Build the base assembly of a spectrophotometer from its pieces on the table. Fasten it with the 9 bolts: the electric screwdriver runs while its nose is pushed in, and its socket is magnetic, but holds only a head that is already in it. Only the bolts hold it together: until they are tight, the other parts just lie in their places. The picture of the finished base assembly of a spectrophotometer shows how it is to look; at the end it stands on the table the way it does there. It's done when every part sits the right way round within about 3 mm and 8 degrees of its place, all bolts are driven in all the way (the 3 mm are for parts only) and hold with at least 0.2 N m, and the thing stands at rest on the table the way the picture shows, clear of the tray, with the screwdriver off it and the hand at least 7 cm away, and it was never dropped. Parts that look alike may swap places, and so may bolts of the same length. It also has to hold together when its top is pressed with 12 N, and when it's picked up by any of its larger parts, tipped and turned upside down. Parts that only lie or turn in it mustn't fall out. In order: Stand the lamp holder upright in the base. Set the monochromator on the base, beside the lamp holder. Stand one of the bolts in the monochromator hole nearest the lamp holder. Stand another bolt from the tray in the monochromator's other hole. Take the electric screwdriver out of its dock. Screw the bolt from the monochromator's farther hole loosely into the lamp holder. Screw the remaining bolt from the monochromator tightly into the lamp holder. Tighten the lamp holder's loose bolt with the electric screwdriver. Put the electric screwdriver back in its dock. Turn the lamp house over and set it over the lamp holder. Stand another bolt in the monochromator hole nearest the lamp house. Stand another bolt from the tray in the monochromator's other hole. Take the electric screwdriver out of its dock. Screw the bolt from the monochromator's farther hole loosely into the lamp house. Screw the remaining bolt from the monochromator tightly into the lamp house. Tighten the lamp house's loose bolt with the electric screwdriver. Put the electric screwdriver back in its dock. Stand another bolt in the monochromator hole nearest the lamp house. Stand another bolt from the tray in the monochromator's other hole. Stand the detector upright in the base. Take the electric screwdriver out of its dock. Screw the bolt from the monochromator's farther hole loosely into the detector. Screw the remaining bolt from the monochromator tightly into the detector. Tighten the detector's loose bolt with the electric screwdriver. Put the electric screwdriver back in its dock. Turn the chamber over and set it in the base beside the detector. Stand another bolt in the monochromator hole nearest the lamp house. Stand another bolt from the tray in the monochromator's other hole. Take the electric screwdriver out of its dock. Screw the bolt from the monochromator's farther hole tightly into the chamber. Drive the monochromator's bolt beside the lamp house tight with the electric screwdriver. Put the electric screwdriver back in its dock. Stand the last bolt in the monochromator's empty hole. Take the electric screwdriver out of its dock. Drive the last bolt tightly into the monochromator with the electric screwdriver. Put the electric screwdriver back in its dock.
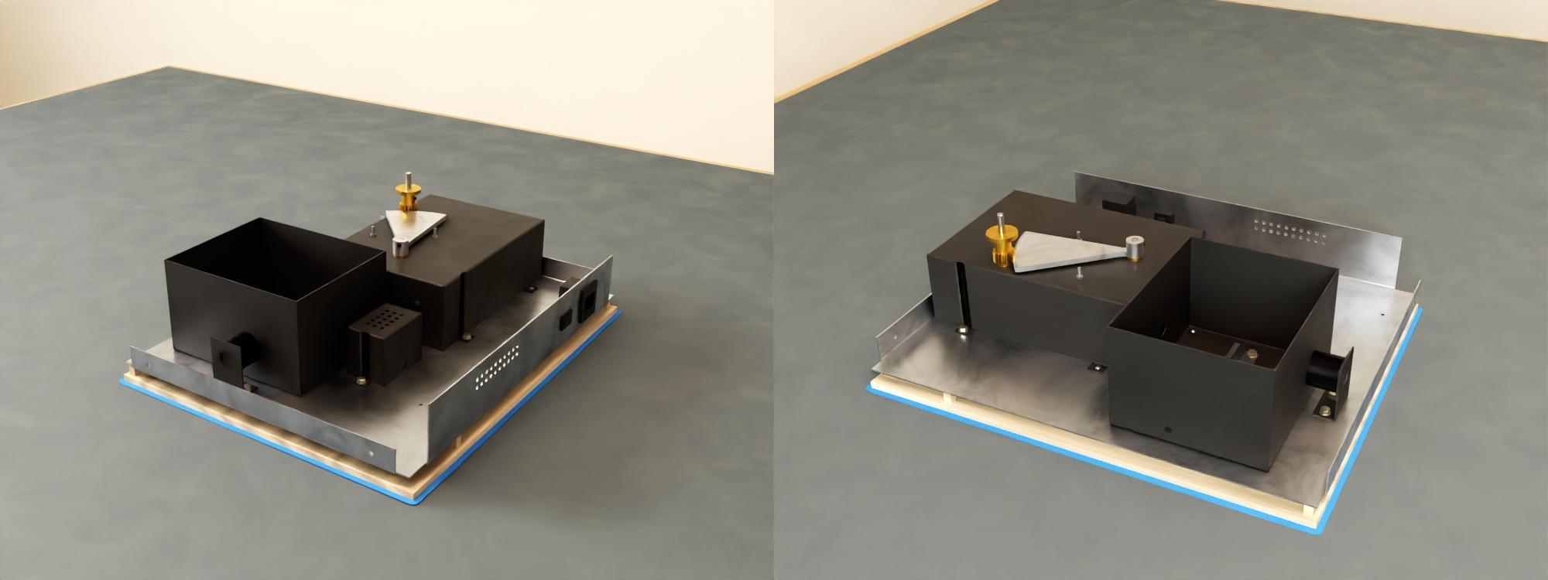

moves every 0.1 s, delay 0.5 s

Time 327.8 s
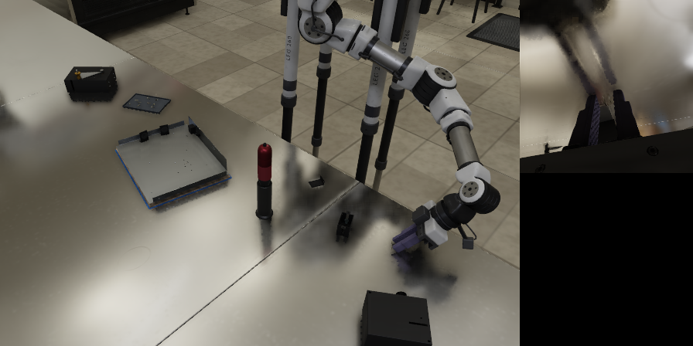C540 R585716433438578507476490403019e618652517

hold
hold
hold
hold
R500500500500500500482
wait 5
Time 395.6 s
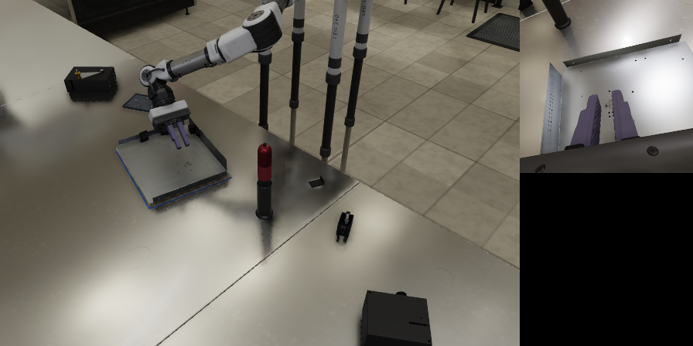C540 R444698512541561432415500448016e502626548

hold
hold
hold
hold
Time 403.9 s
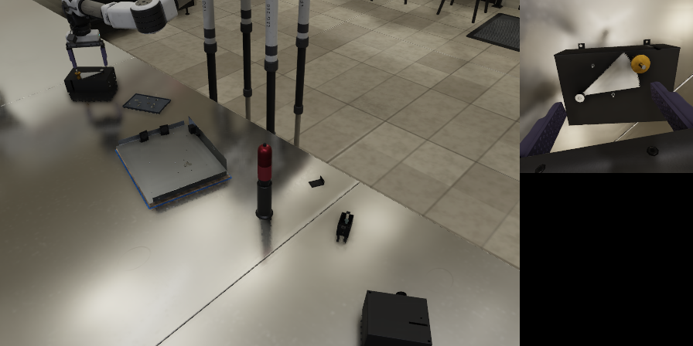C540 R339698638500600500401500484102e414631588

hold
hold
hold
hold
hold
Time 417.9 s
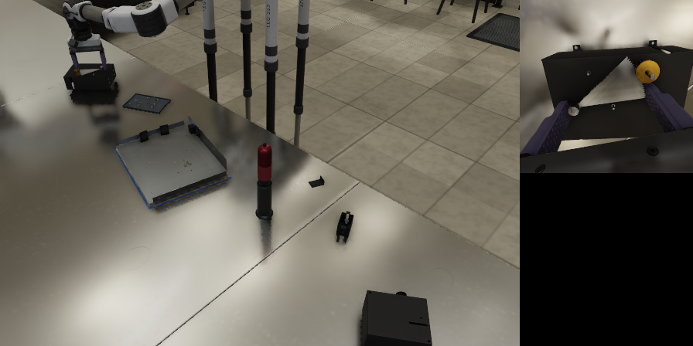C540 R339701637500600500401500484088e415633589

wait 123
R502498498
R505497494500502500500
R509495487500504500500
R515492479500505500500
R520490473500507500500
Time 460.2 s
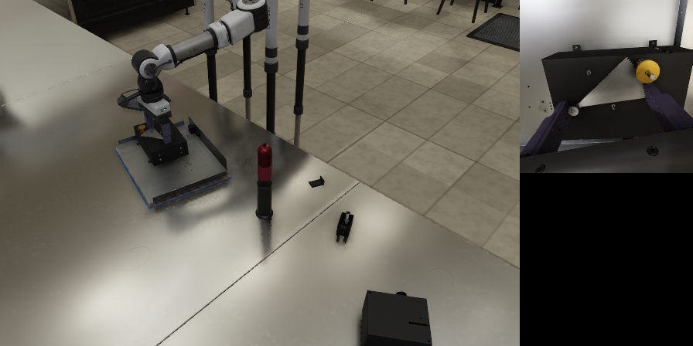C540 R424700527500600500434500575088e495627581

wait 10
R500500500
R500502500
R500504500
R500499500
hold
hold
hold
hold
hold
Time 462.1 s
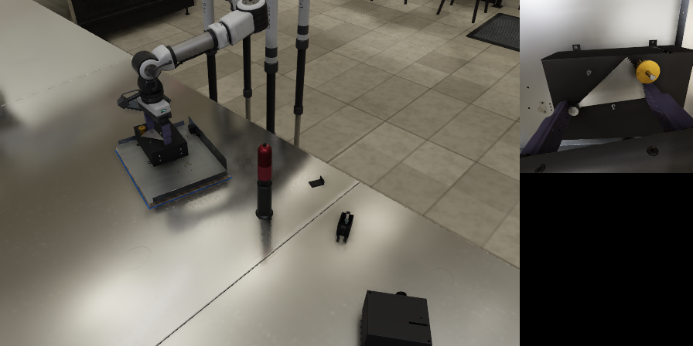C540 R424700527500600500434500575088e495627581

hold
hold
hold
hold
R500500500
R500501500
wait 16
R500500500
R500498500
R500497500
hold
hold
hold
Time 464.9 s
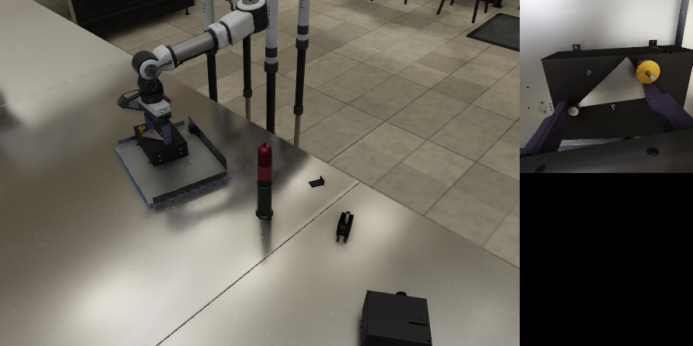C540 R424700527500600500434500575088e495627581

hold
R500498500
hold
hold
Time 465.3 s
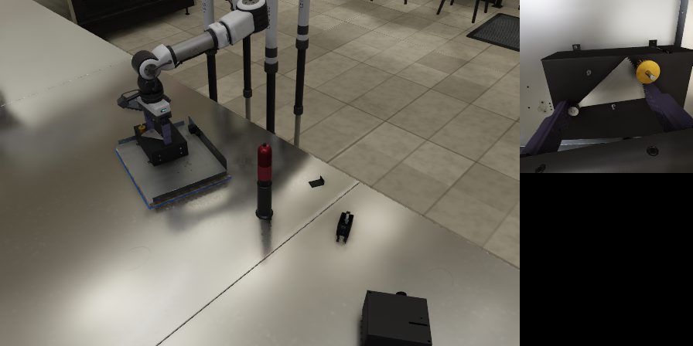C540 R424700527500600500434500575088e495627581

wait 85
R500498501
hold
hold
hold
hold
hold
hold
hold
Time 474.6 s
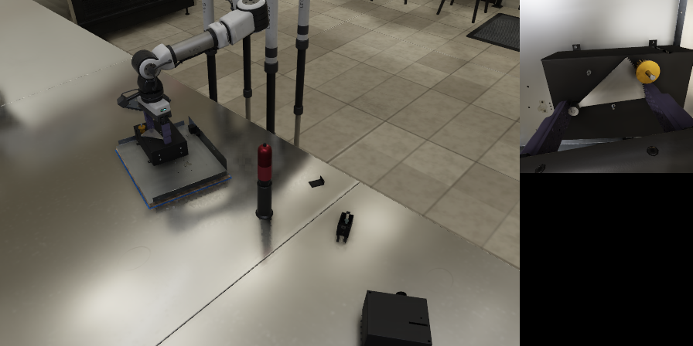C540 R424700527500600500434500575088e495627581

hold
hold
hold
hold
hold
hold
R500499500501500499500
hold
R500499500501500499500
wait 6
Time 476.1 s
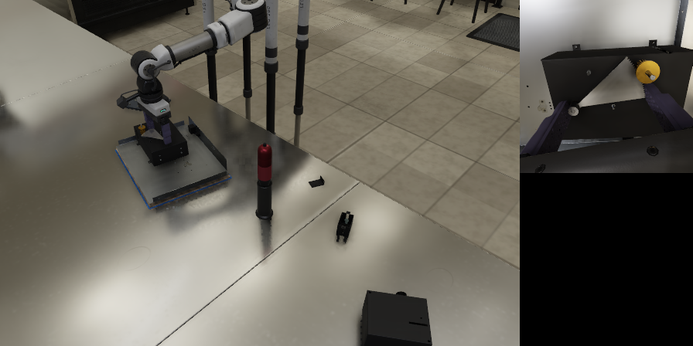C540 R424700527502600502434500575088e494627580

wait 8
R500498500499500501500
hold
hold
hold
hold
hold
hold
hold
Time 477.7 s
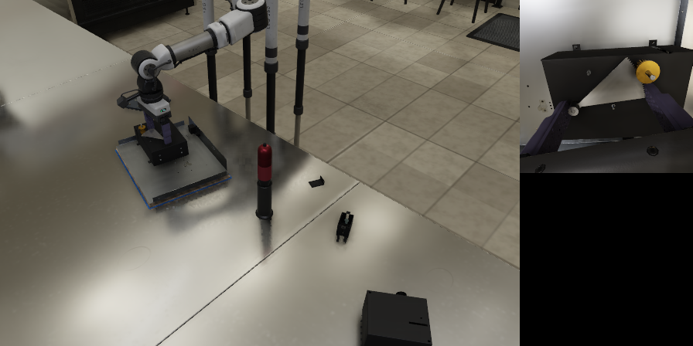C540 R424700527501600501434500575088e495627581

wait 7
R500499501
R500501501
R500503500
R500504500
R500502500
R500499500
hold
hold
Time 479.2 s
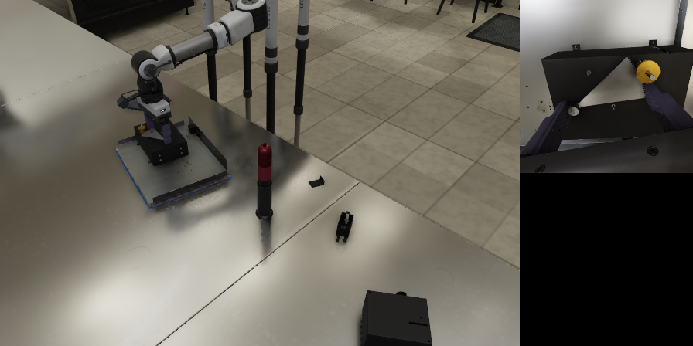C540 R424700527501600501434500575088e495627581

hold
hold
hold
hold
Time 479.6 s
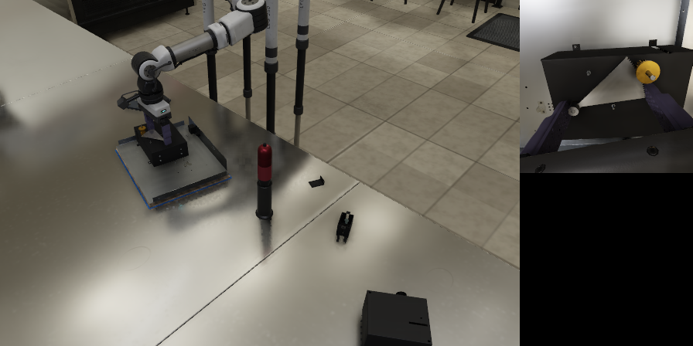C540 R424701527501600501434500575088e494627581

hold
hold
hold
R500501500
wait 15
R500502500500500500514
R500502500500500500506
hold
hold
hold
hold
hold
hold
hold
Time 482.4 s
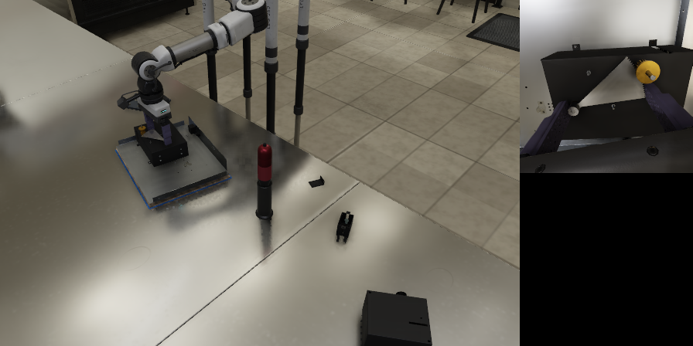C540 R424701527501600501434500575096e494627581

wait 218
R500500500
R500498500
R500493500
R500487500
R500480500
R500474500
R500473500
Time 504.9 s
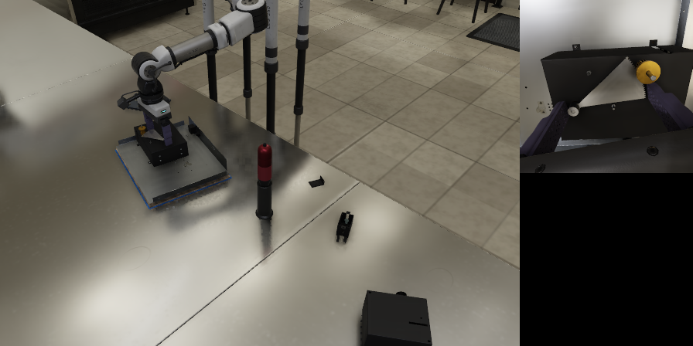C540 R424701527501600501434500575094e494627581

R500475499
R500481499
R500488500
R500495501
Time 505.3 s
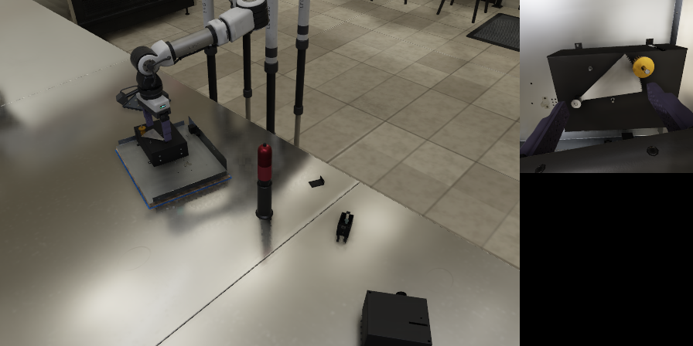C540 R424696527501600501434500575094e495624581

R500498500
hold
hold
hold
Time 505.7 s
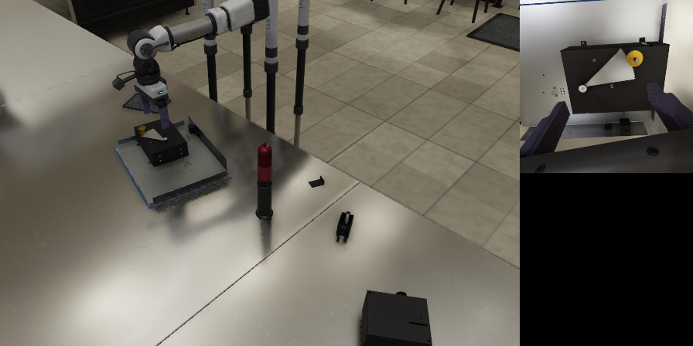C540 R424685527501600501434500575094e495619581

hold
hold
hold
hold
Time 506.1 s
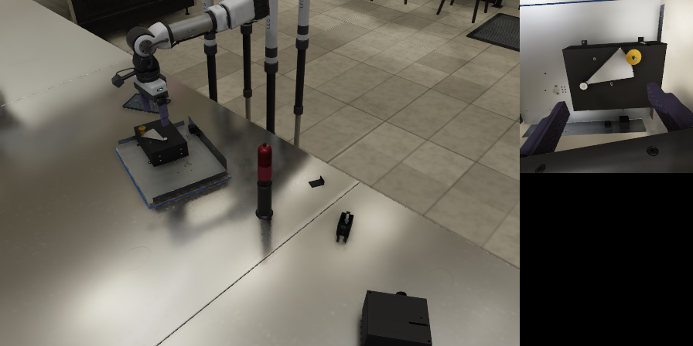C540 R424684527501600501434500575094e496618581

R499500501
R499500502 B501502500
R499500504 B502503500
R499500504 B503504500
R498500505 B504505500
R497500507 B504506500
R497501507 B504507500
R497500508 B505507500
R496500510 B506508500
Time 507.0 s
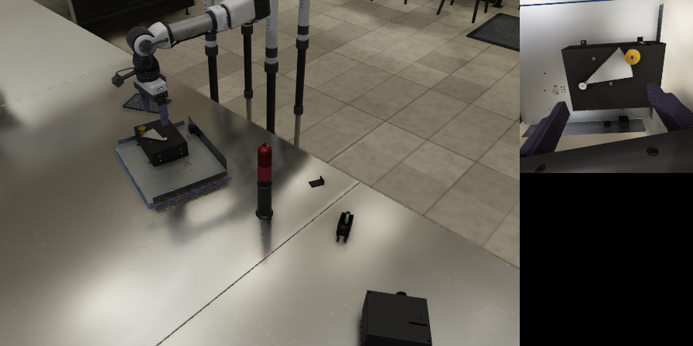C540 R424684528501600501434500576094e496618580

R495500511 B507509500
R496500511 B507510500
R496500512 B507511500
R495500513 B508512500
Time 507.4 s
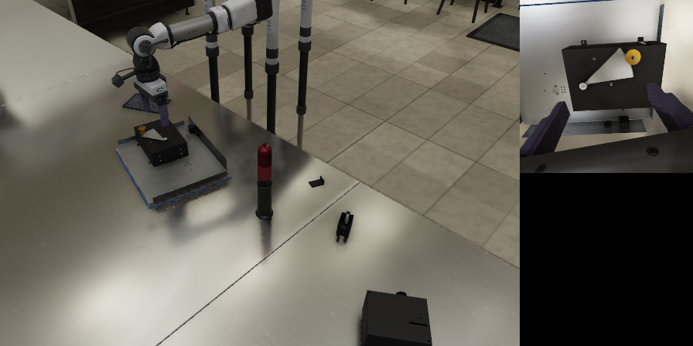C540 R424684527501600501434500575094e498618578

R494500513 B508512500
R494501513 B508512500
R494500515 B509513500
R494499516 B509513500
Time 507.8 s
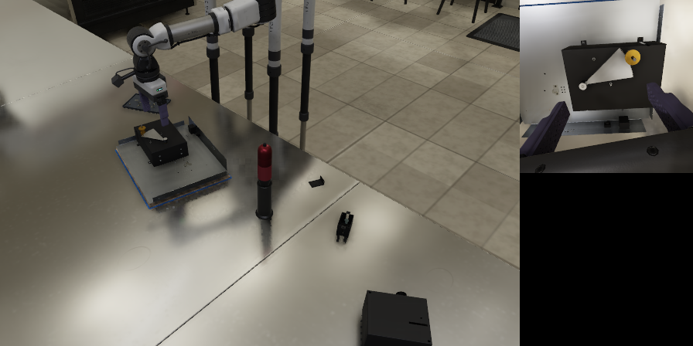C540 R424684527501600501434500575094e500617573

R494500515 B509514500
R494501515e501504500 B510514500
R494500515 B510514500
R494501515 B509513500
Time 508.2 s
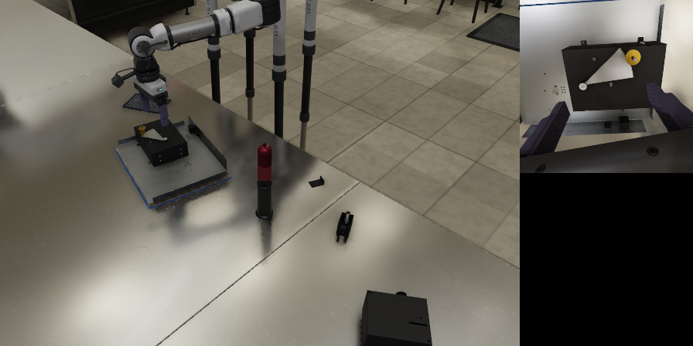C540 R424684527501600501434500575094e503617568

R494501516 B509514500
R494499516 B510514500
R495500515 B510513500
R494501514 B509513500
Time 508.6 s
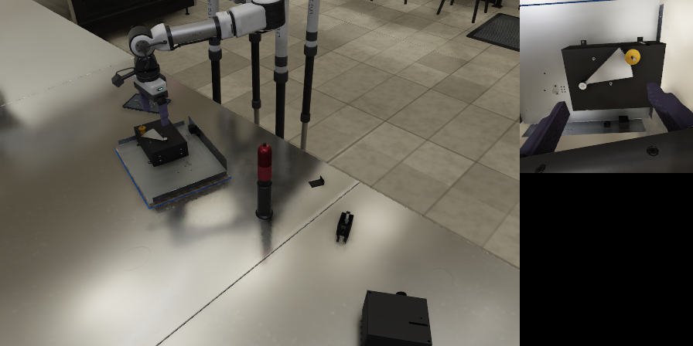C540 R424684528501600501434500575094e507617561

R494500515 B508513499
R495499514 B508513499
R495500513 B508512500
R494500512 B508511500
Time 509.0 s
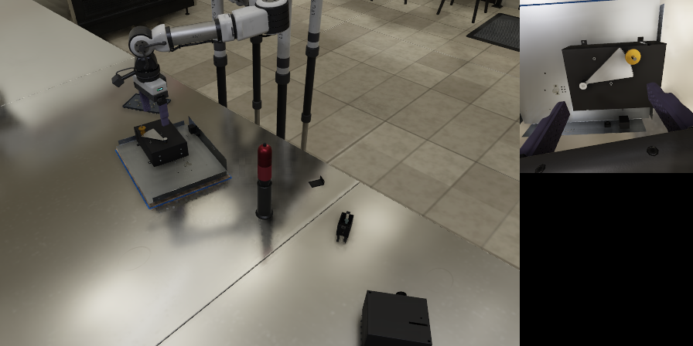C540 R424684527501600501434500575094e509617554

R495500512 B508510500
R496500512 B507510500
R496500510 B506509500
R496500509 B506508500
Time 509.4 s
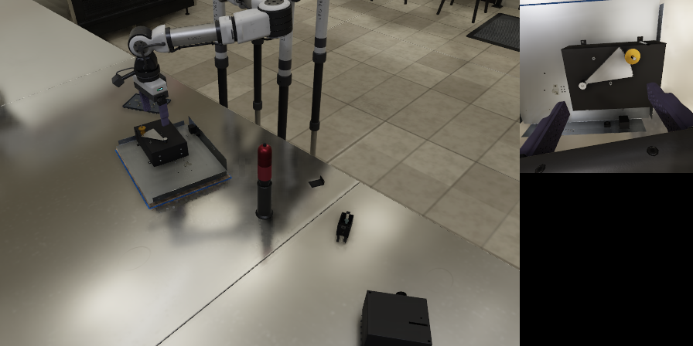C540 R424684527501600501434500576094e511617548

R497500508 B505508500
R497500507 B504507500
R498499507 B504506500
R498499506 B504504500
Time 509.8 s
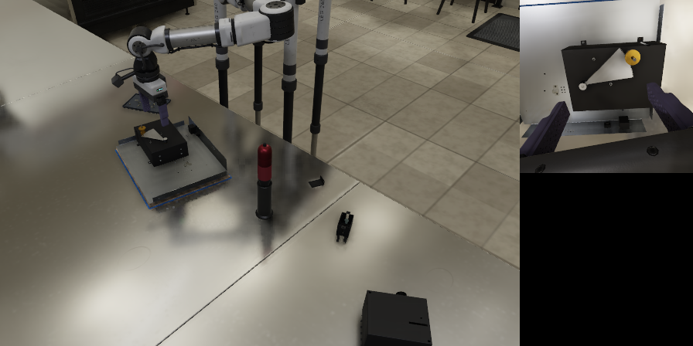C540 R424684527501600501434500576094e512617542

R498500504 B503503500
R498501503 B502503500
hold
hold
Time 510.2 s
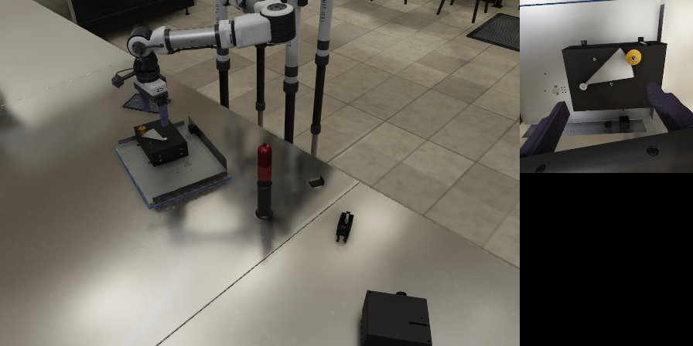C540 R424684527501600501434500576094e513617538

hold
hold
hold
hold
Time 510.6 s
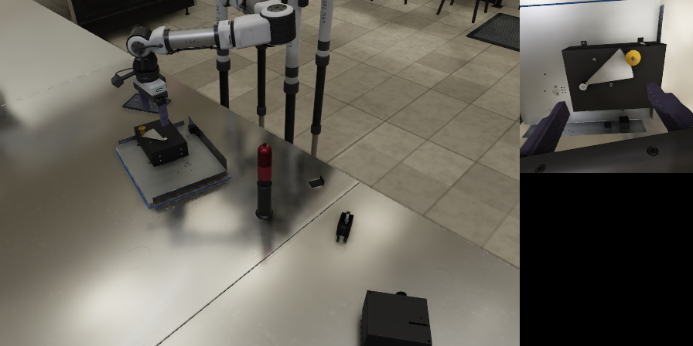C540 R424684527501600501434500576094e513617536

hold
hold
hold
hold
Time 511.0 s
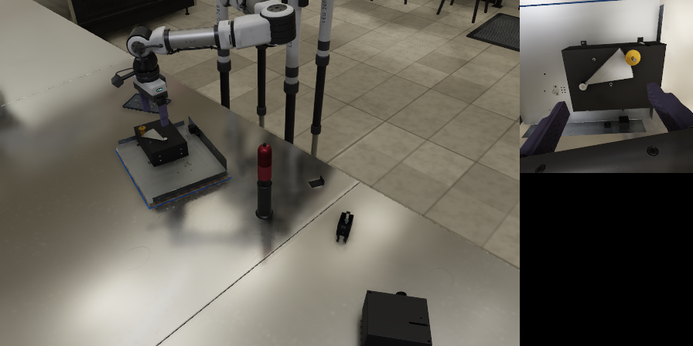C540 R424684527501600501435500576094e513617536

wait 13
R499500503501503500500
R497500506502507499460
R494499512503513498460
R491499518505520497460
R488499524506526496500
R486500528507530497460
R485502529507532499462
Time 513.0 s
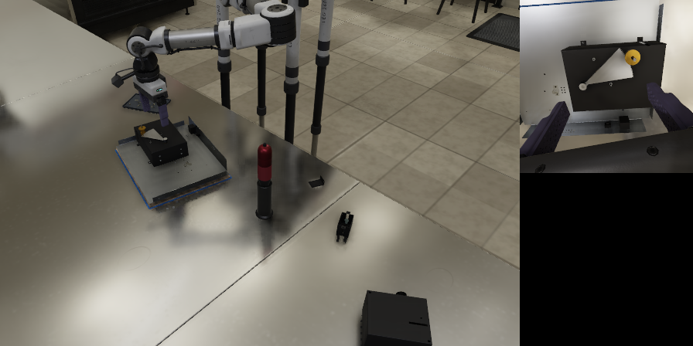C540 R424684528501600502436499577094e513617535

R484504530507533500500
R483507530506533501500
R483510529506533502500
R483512529507534502500
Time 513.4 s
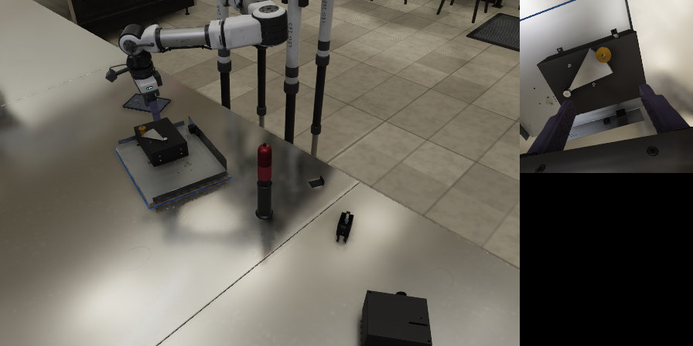C540 R420683535506600507460496592071e506617533

R483514530507534503500e474517498
R483514529508533503500
R483513528508533503500
R484512529509533503500
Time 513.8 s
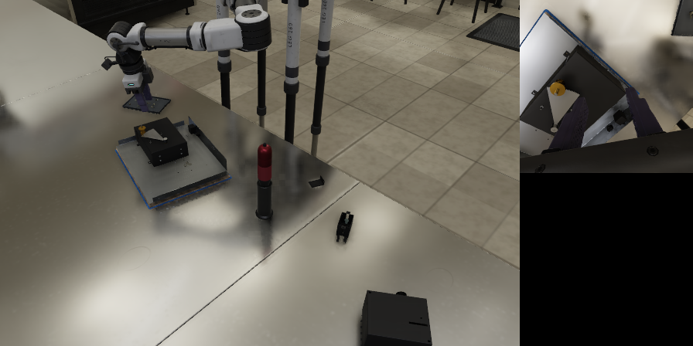C540 R412685548512599512509487599039e495619531

R484513530511532502500
R485513529513530501500
R485512528514529500500
R486511528516529500500
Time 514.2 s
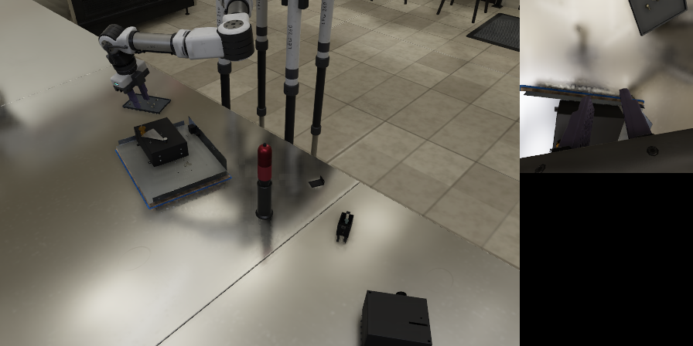C540 R405691561515598516556478580033e483626529

R487511528518527500500
R488511528519525499500
R489510527521524499500
R490509526524523499500
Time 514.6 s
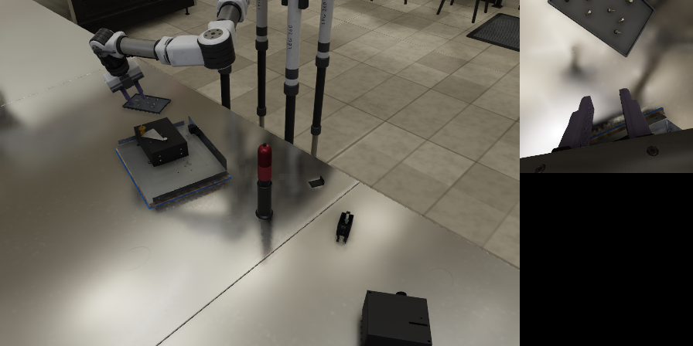C540 R397697573521595523587471540033e470632531

R490508525525521498500
R490509524526519498500e470514521
R490510524528517499500e469510522
R491512522527514499500e470511522
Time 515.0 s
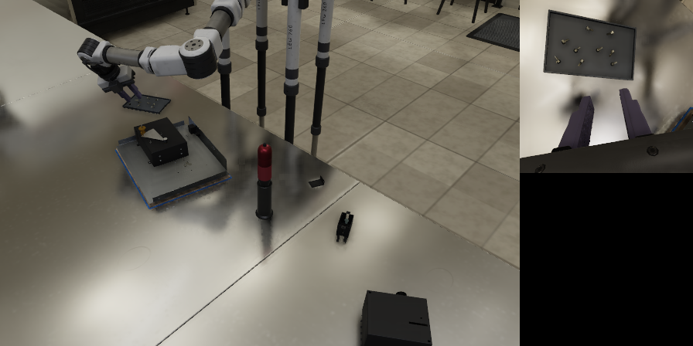C540 R392701586534587536594466493033e456641535

R493515520525512498500e472515523
R494511515520509499500e477508520
R496508510513505499500
R497504504506502500500
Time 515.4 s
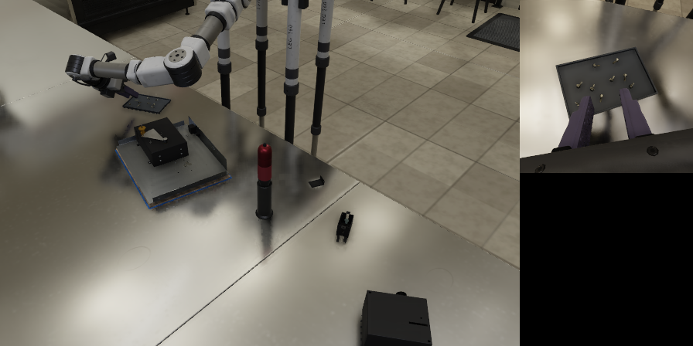C540 R387705595548572550586473456033e444650543

R499502501502501500500
hold
hold
hold
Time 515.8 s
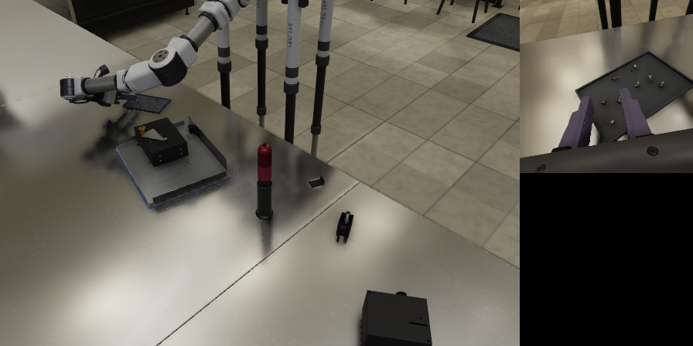C540 R383711605562546564573496432033e432655552

hold
hold
hold
hold
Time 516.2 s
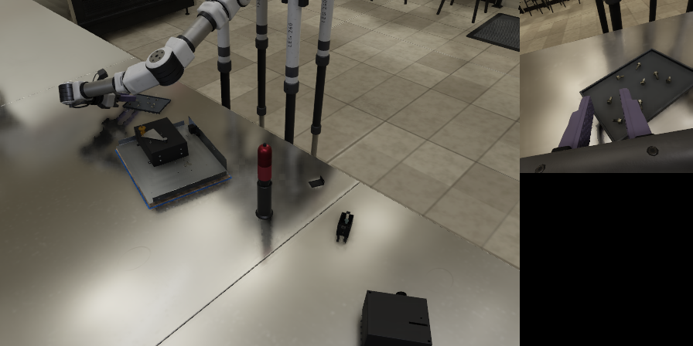C540 R383712606563542565571500430033e429657555

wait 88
R500500501500502500500e495495500
R501500501500505500480
R502501502500511500500e482487508
R503501503500516500500e473479515
R504502503500519500500e470477519
R504503503500519500500e471479521
R504504502500516500500
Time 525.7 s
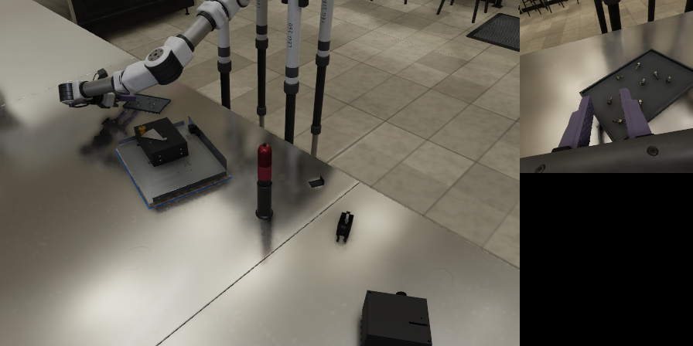C540 R383712606565542563570500428033e429656554

R504504502500510500500
R503504502500505500500
R502503501
R501502501
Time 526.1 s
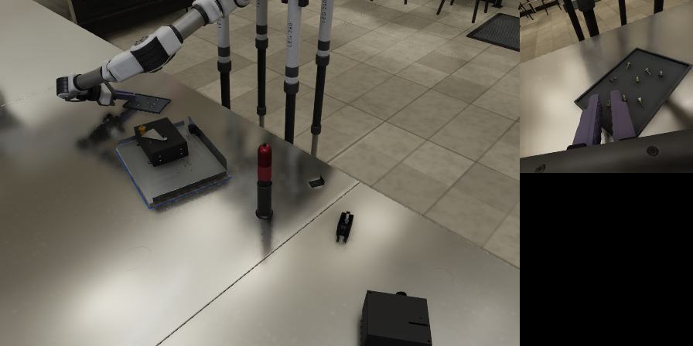C540 R384713608578542546551500414013e418648560

hold
hold
hold
hold
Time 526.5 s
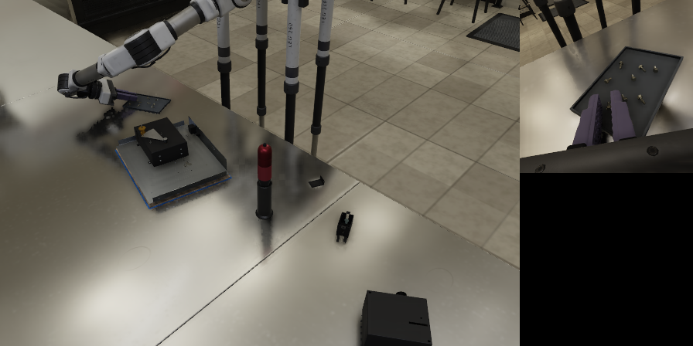C540 R386714608584542535539500408013e413646565

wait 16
R500501499
R499501499
hold
hold
hold
hold
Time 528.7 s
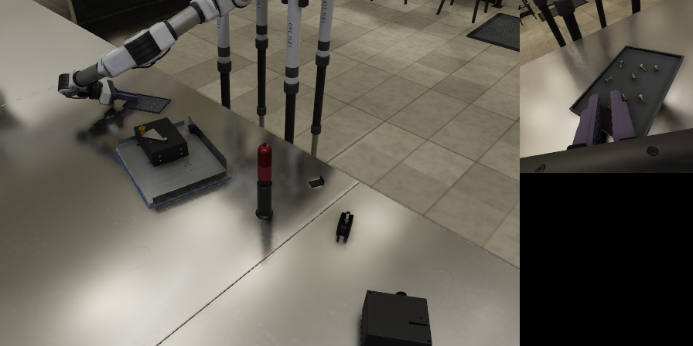C540 R386715609583542535539500408013e413646565

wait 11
R500502500
R500504500
R500504500
R500500500
hold
hold
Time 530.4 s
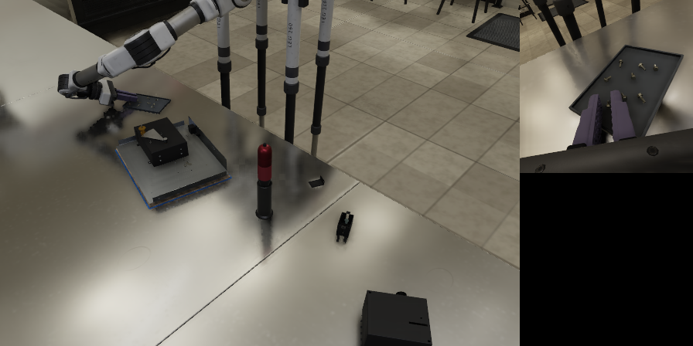C540 R386715608583542535539500408013e413647566

hold
hold
hold
hold
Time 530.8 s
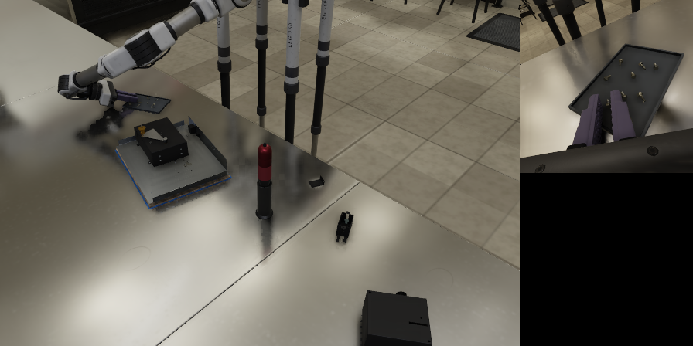C540 R386715608584542535539500408013e412647566

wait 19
R500500500500500500488
hold
hold
hold
hold
hold
hold
hold
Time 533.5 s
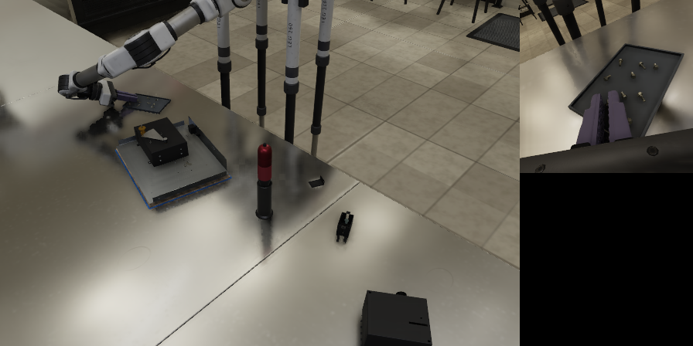C540 R386715608584542535539500408008e413647566

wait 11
R500499500
R500497500
R500495500
R500494500
R500494500
R500495500
R500496500
hold
